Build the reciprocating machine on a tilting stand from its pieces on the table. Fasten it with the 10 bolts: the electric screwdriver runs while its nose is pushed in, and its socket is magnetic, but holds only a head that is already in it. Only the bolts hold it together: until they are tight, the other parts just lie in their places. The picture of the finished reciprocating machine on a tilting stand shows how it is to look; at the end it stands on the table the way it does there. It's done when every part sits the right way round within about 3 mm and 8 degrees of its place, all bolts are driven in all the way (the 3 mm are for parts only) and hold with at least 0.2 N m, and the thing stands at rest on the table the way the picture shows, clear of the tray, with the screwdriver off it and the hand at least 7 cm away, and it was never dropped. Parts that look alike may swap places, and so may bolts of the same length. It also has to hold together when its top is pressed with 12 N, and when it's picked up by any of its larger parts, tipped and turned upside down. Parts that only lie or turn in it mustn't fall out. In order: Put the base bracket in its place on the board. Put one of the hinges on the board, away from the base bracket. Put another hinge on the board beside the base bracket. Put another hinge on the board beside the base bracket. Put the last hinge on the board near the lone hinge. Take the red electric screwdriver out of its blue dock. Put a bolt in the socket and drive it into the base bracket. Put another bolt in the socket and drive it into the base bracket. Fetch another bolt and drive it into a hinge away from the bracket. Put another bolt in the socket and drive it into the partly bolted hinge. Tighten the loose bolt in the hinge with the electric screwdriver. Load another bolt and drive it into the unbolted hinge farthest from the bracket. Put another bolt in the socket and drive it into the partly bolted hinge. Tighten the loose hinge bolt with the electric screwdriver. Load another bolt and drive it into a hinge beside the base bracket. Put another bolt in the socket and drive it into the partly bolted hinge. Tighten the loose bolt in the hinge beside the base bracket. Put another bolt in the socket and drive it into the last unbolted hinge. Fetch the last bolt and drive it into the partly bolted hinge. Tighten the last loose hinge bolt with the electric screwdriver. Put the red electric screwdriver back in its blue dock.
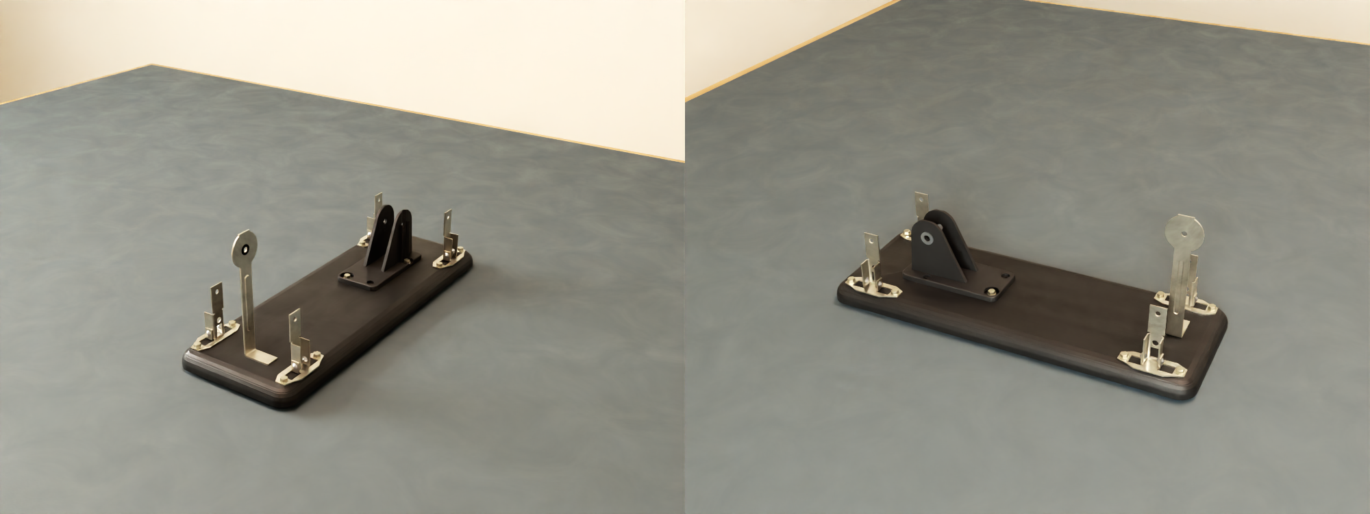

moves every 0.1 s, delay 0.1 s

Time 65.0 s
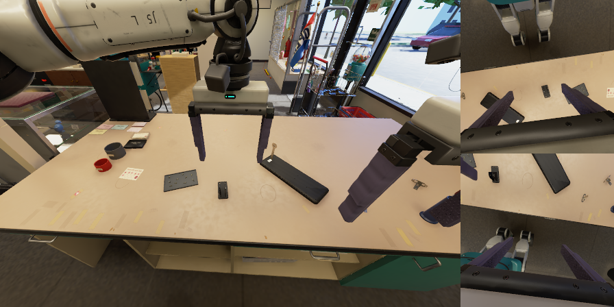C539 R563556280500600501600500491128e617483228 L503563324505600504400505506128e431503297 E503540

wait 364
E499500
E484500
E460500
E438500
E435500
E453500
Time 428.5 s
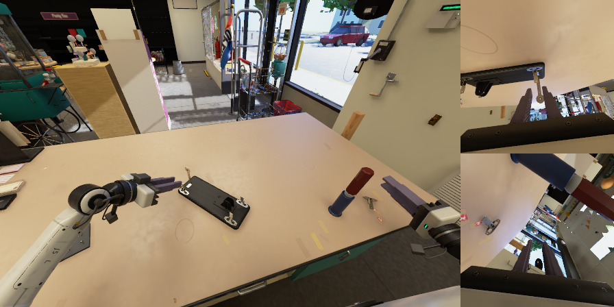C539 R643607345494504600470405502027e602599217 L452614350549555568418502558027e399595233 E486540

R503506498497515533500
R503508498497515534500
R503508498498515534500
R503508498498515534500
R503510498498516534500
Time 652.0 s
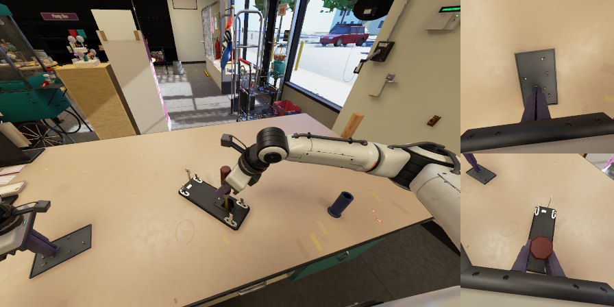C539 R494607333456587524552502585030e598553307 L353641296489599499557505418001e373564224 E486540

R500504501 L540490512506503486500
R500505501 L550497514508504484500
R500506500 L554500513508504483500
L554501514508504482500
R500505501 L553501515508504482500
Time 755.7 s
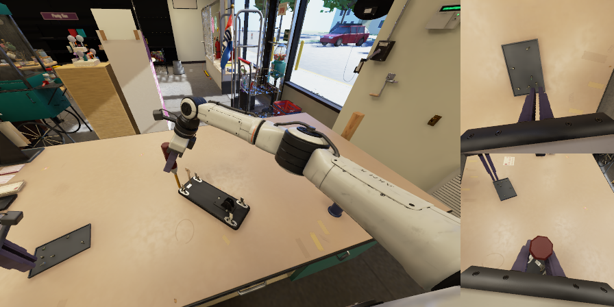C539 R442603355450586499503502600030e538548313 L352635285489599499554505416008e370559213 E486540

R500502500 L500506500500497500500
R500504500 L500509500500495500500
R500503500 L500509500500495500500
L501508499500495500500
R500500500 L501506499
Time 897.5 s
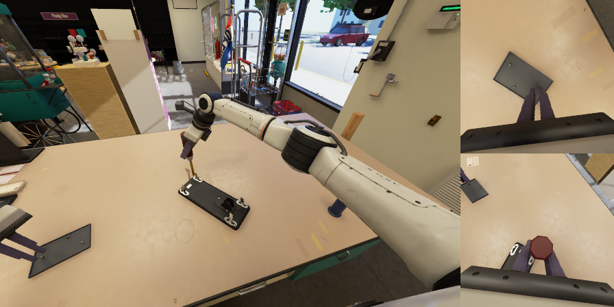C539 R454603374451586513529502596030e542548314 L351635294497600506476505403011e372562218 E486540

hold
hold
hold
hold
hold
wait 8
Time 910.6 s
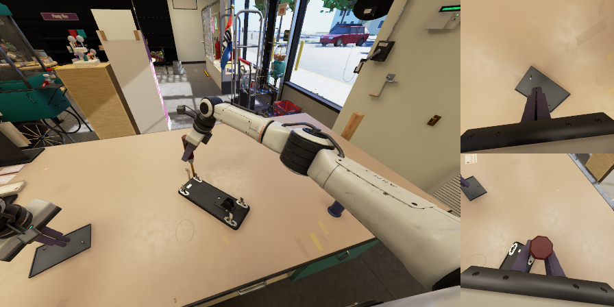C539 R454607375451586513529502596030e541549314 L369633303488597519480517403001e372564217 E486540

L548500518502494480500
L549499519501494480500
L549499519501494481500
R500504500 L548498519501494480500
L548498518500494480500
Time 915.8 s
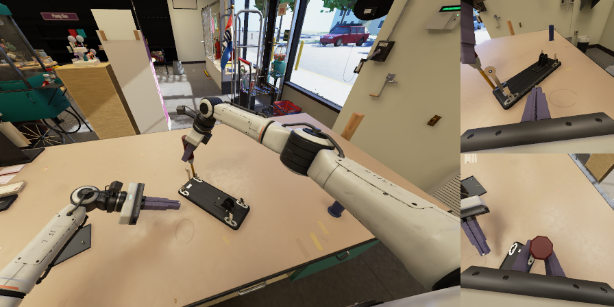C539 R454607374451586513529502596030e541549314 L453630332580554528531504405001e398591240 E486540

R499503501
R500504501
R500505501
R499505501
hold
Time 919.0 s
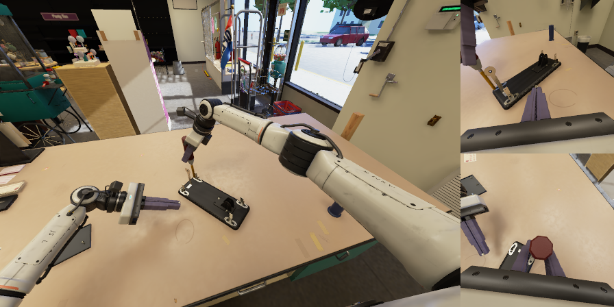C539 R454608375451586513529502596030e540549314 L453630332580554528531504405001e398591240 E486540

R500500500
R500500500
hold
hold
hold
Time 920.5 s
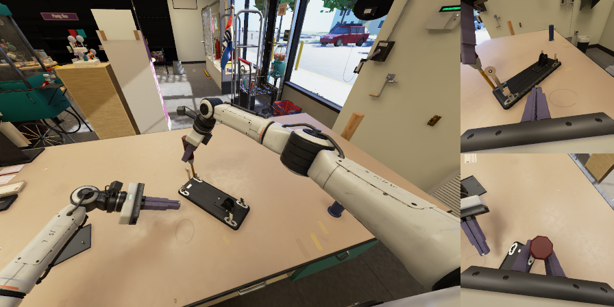C539 R454608374451586513529502596030e541549314 L453630332580554528531504405001e398591240 E486540

hold
hold
hold
hold
hold
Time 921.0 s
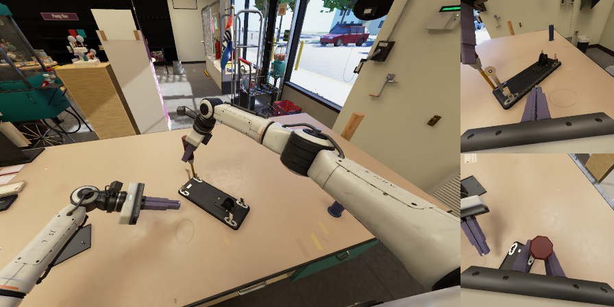C539 R454608374451586513529502596030e541549314 L453630332580554528531504405001e398591240 E486540

hold
hold
hold
hold
R500500500
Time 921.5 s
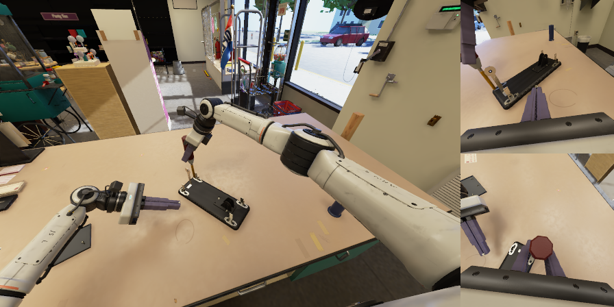C539 R454608374451586513529502596030e541549314 L453630332580554528531504405001e398591240 E486540

hold
R500499500500499500500
R500497500
R500496500500499500500
R499495500500497500500
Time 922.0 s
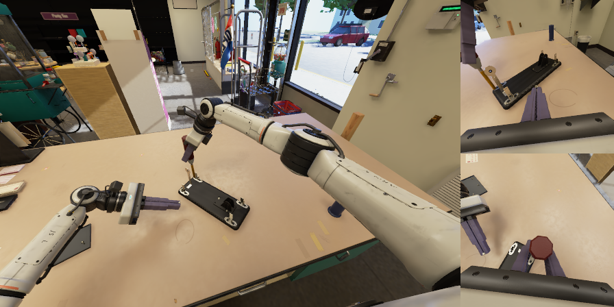C539 R454608374451586512528502596030e541549314 L453630332580554528531504405001e398591240 E486540

R499494499500497500500
R499495500500500500500
R500497501500503500500
R500498501500505500500
R500499501501504500500
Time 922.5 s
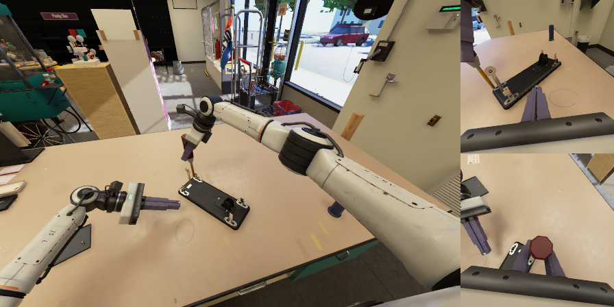C539 R454606374451586512528502596030e540548314 L453630332580554528531504405001e398591240 E486540

R500499500500500500500
R501498499500497500500
R500496499
R500495500
R500496500
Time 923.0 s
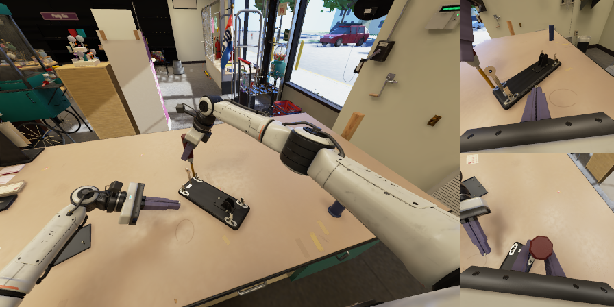C539 R454606374451586512528502596030e541548314 L453630332580554528531504405001e398591240 E486540

hold
hold
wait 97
R500498500
R500489500
R501478500
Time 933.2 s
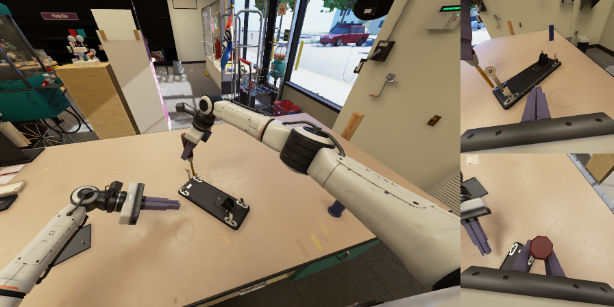C539 R454605374451586512528502596030e541548314 L453630332580554528531504405001e398591240 E486540

R504471498
R507470496e512485504
R515481490 Le502502501
R523497484500501500500e541505507
R520513486 L501500500e500503500
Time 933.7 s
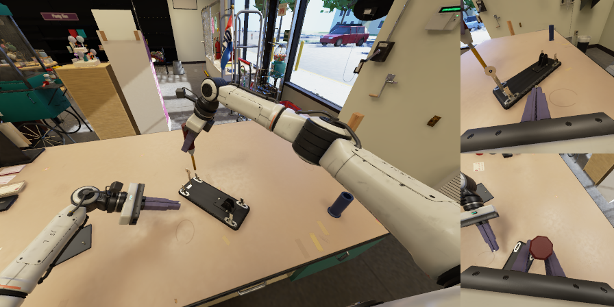C539 R457593372451586513528501596030e548544316 L453631332580554528531504405001e399592240 E486540

R509520493
R501522497
R500520500
R501512501
R501508500
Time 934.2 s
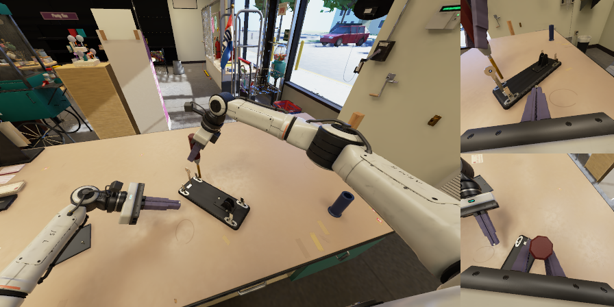C539 R463603369451586513529502596030e557548316 L453630332580554528531504405001e399592240 E486540

R501504500
hold
hold
R500499500
hold
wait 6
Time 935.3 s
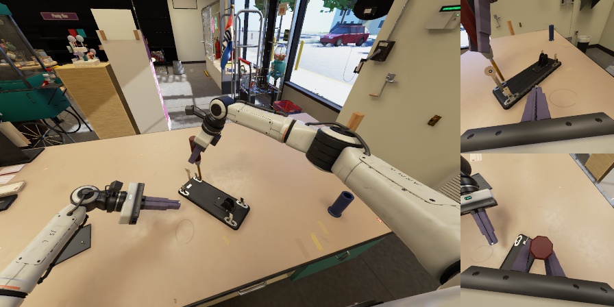C539 R463605369451586513529502596030e557549316 L453630332580554528531504405001e398592240 E486540

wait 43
R500500499
R500502499
R501503499
R501502499
R500501499
R500501500
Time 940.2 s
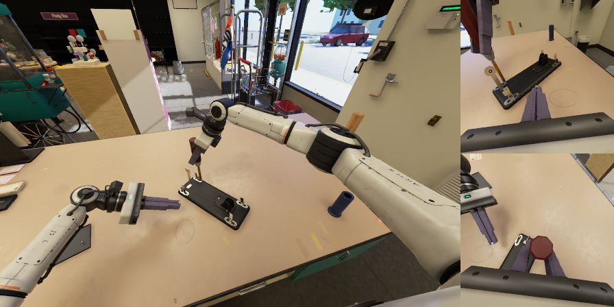C539 R463606368451586513529502596030e557550316 L453630332580554528531504405001e398592240 E486540

R500502500
R500502500
R500504500
R500505500
R500505500
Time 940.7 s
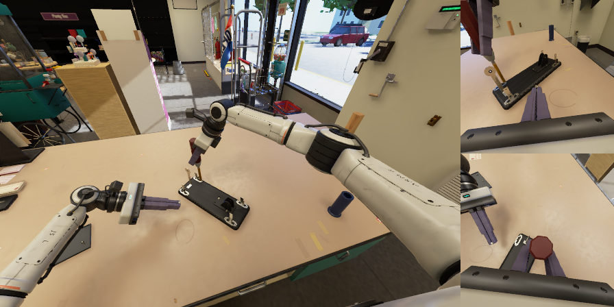C539 R463607369451586513529502596030e557550316 L453630332580554528531504405001e398592240 E486540

R500506500
hold
hold
hold
hold
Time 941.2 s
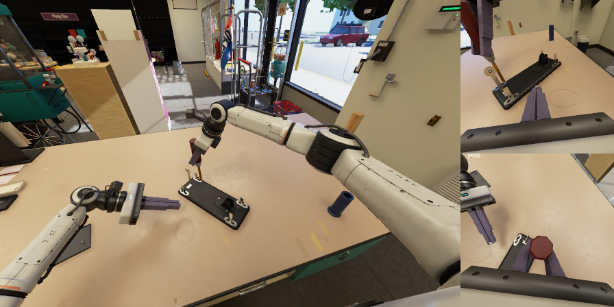C539 R463607369451586514529501596030e557551316 L453630332580554528531504405001e398592240 E486540

hold
hold
hold
R498505499499500501500
R498504499
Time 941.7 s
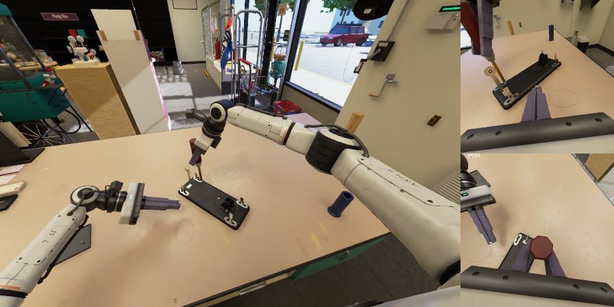C539 R463607369452586514529501596030e557551316 L453630332580554528531504405001e398592240 E486540

R499502498
hold
R500502498
R500502499
hold
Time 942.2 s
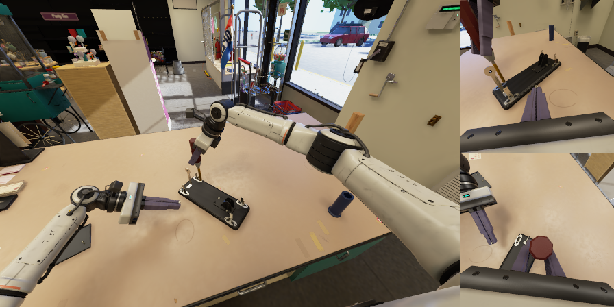C539 R463607369451586514529501596030e557551316 L453630332580554528531504405001e398592240 E486540

hold
hold
hold
hold
hold
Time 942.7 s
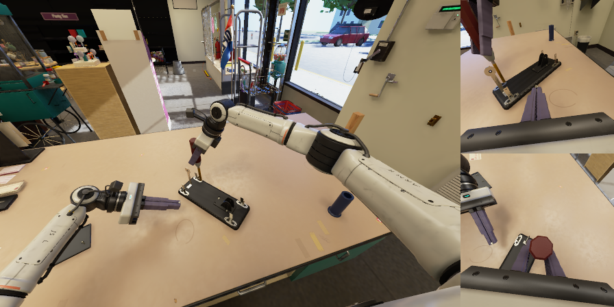C539 R463607369451586513529501596030e557551316 L453630332580554528531504405001e398592240 E486540

hold
hold
hold
hold
hold
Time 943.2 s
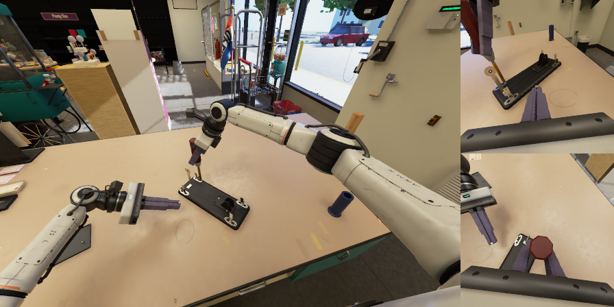C539 R463607369451586513529501596030e557551316 L453630332580554528531504405001e398592240 E486540

hold
hold
hold
hold
hold
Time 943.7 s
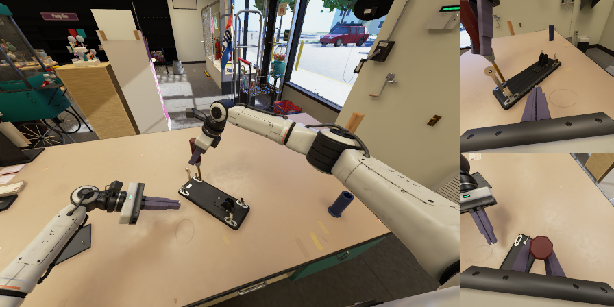C539 R463607369451586513529501596030e557551316 L453630332580554528531504405001e398592240 E486540

hold
hold
hold
hold
hold
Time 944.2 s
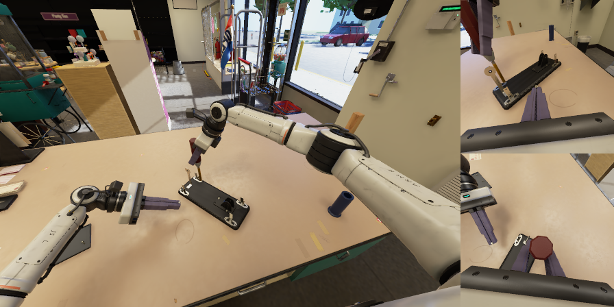C539 R463607369451586513529501596030e557551316 L453630332580554528531504405001e398592240 E486540

hold
R500500499
R500498499
R500495500
R500493501
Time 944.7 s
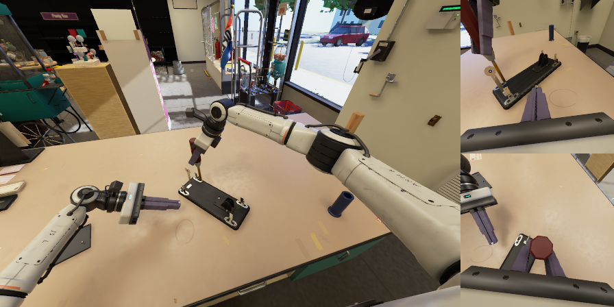C539 R463607368451586513529502596030e557550316 L453630332580554528531504405001e399592240 E486540

R500494501
hold
hold
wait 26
R500500499
R501502499
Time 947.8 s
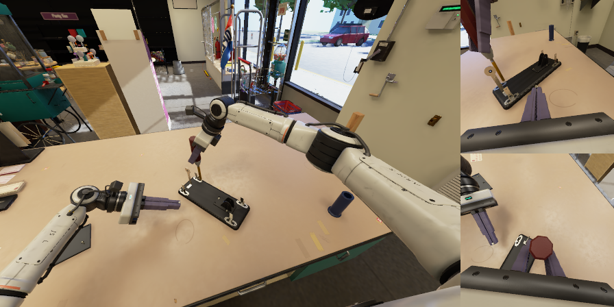C539 R463605369451586513529502596030e557550316 L453630332580554528531504405001e399592240 E486540

R501503500
R501502500
R500501500
R500501500
R500501500
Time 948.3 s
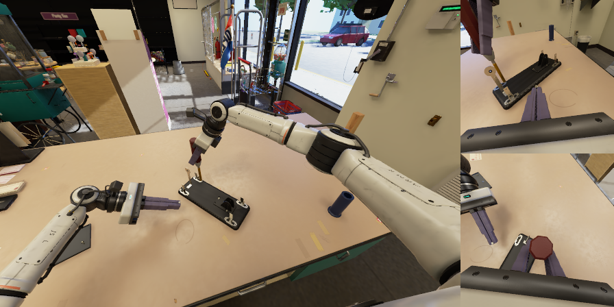C539 R463607369451586513529502596030e557551316 L453630332580554528531504405001e399592240 E486540

R500502500
R500503500
R500504500
R500505500
R500506500
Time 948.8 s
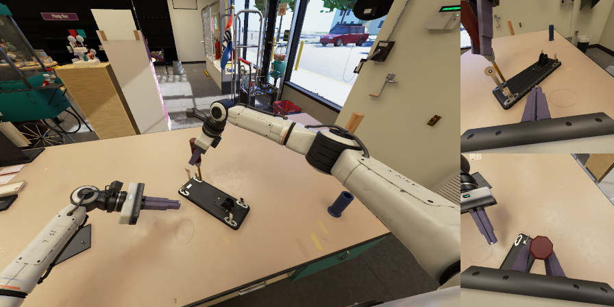C539 R463607369451586513529502596030e557551316 L453630332580554528531504405001e398592240 E486540

R500506500
R500506500
hold
hold
hold
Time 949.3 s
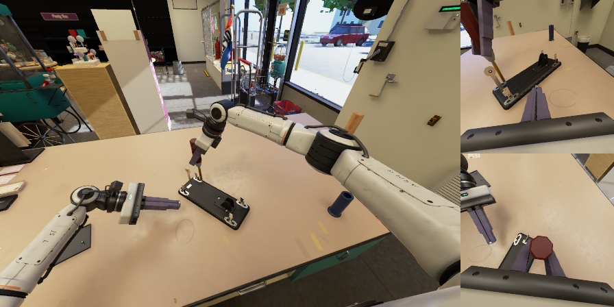C539 R463607369452586514529501596030e557551316 L453630332580554528531504405001e398592240 E486540

hold
hold
hold
R499504500
R499503500
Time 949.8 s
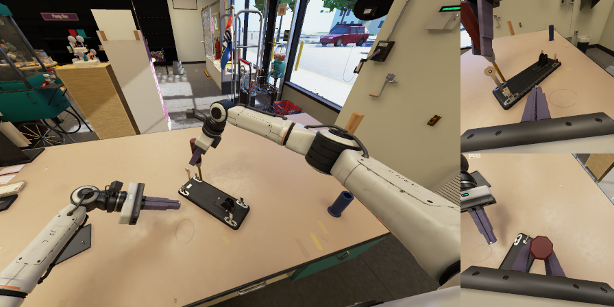C539 R463607369451586513529501596030e556551316 L453630332580554528531504405001e398592240 E486540

R500502500
R500499500
hold
R500500500
hold
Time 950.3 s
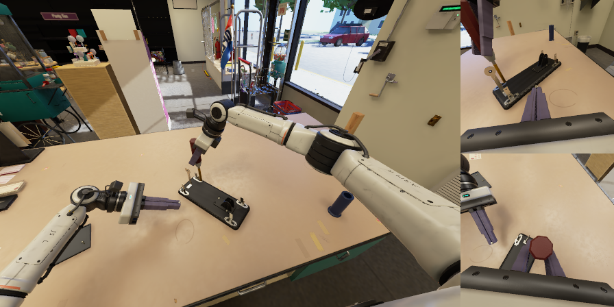C539 R463607369451586513529502596030e557551316 L453630332580554528531504405001e398592240 E486540

hold
hold
hold
hold
hold
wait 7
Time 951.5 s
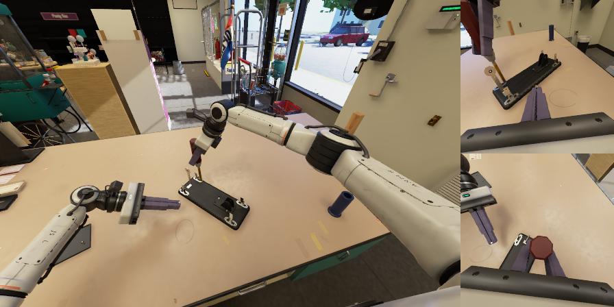C539 R463607369451586513529502596030e557551316 L453630332580554528531504405001e398592240 E486540

hold
hold
hold
hold
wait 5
R500501500
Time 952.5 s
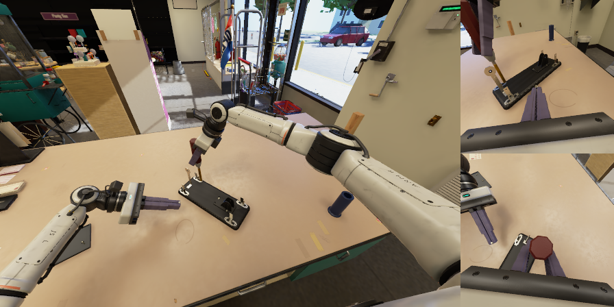C539 R463607369451586513529502596030e557551316 L453630332580554528531504405001e398592240 E486540

R500502500
R500503500
R500504500
R500505500
R499505501
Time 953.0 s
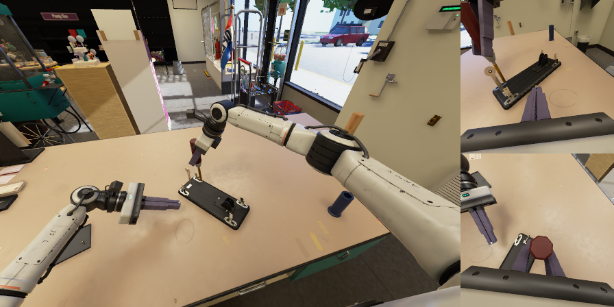C539 R463608369451586513529502596030e557551316 L453630332580554528531504405001e398592240 E486540

R499505501
hold
hold
R500504500
hold
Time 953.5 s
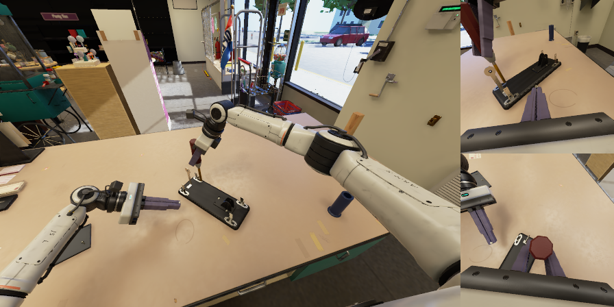C539 R463608369451586513529502596030e556551316 L453630332580554528531504405001e398592240 E486540

hold
hold
R500505500
hold
hold
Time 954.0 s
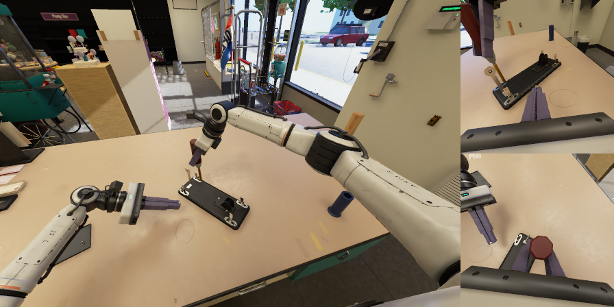C539 R463608369451586513529502596030e557552316 L453630332580554528531504405001e398592240 E486540

hold
R499504501
hold
R499504500
hold
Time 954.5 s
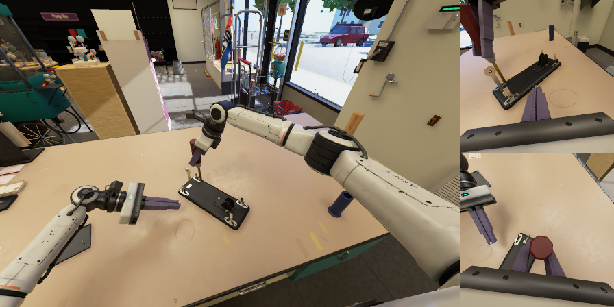C539 R463608369451586513529502596030e556551316 L453630332580554528531504405001e398592240 E486540

hold
hold
hold
hold
hold
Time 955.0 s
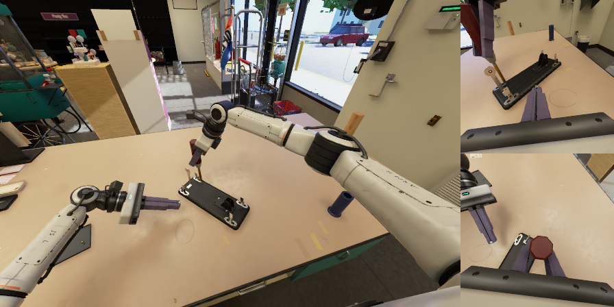C539 R463608369451586513528502596030e556552316 L453630332580554528531504405001e398592240 E486540

hold
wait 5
R499501500
R499499500
R500499500
R500499500
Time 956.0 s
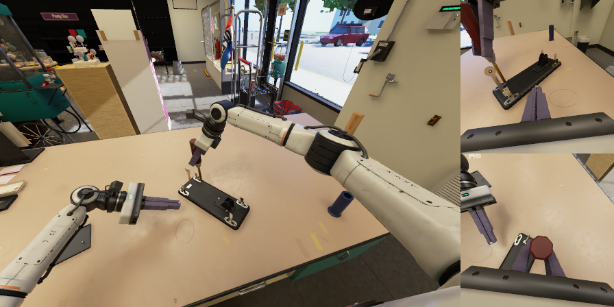C539 R463608369451586513529502596030e556551316 L453630332580554528531504405001e398592240 E486540

hold
hold
hold
hold
hold
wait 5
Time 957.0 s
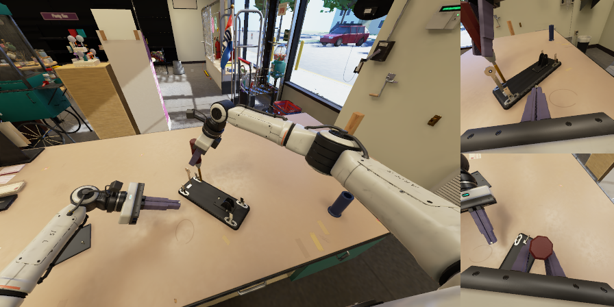C539 R463608369451586513529502596030e557551316 L453630332580554528531504405001e398592240 E486540

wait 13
R500498500500499501500
R500497500
R500495500
R500495499500498500500
R500495499500496500500
R501499500500499500500
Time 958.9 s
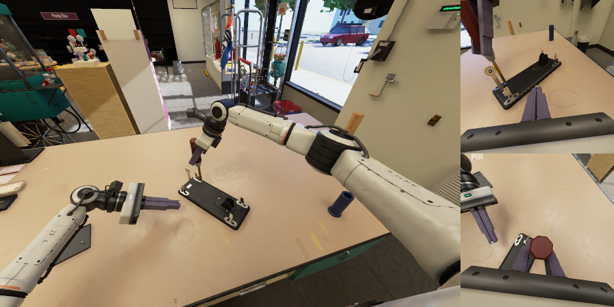C539 R463607368450586512527502596030e557551316 L453630332580554528531504405001e398592240 E486540

R501499501500503500500
R501499500500505500500
R500498500500505500500
R500498500500501500500
R500497500500497500500
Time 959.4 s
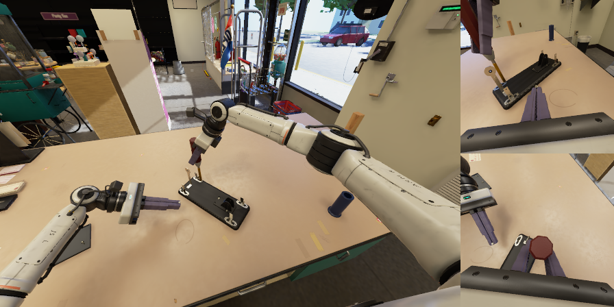C539 R463606368451586514531502595030e557551316 L453630332580554528531504405001e398592240 E486540

R500496500500497500500
R500495500
hold
hold
hold
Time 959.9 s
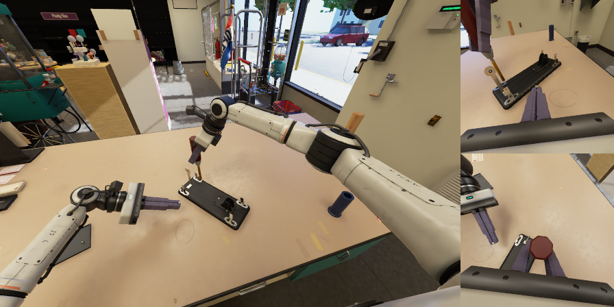C539 R463605369451586512528502596030e557550316 L453630332580554528531504405001e399592240 E486540

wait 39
R500498499
R500488499
R499475500
R497468492500498500500
R493468482500496500500
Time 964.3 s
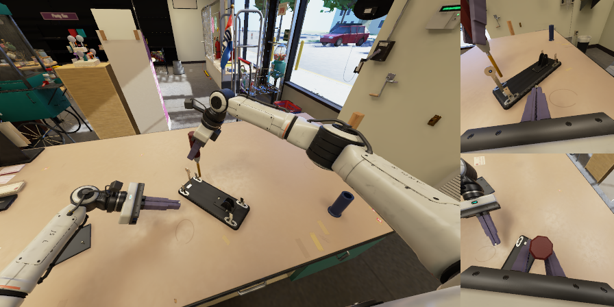C539 R463598368450586512528502596030e557548316 L453630332580554528531504405001e398592240 E486540

R489475470500495500500
R485483460500492500500e502492501
R483488455500491500500
R484489454500491500500
R486490456499491500500
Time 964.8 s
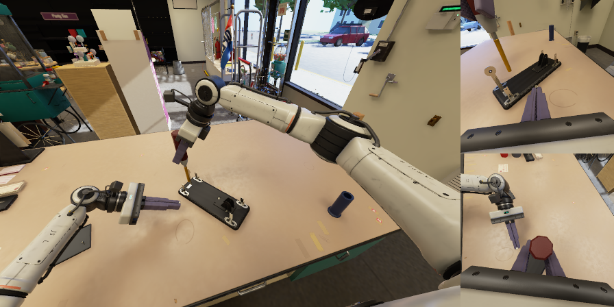C539 R455587348449586506515501599030e558543317 L453630332580554528531504405001e399592240 E486540

R488491460499492500500
R490500470500494500500
R493510481500496500500
R497514491499498500500
R499512497e501503500
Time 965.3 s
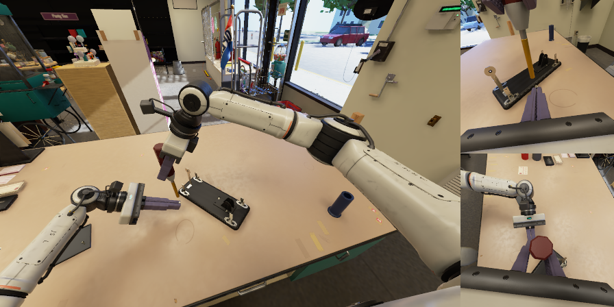C539 R450588331449586500503502600030e556545317 L453630332580554528531504405001e399592240 E486540

R500507500
hold
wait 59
L500500500500500500508
L500497500
L499494501
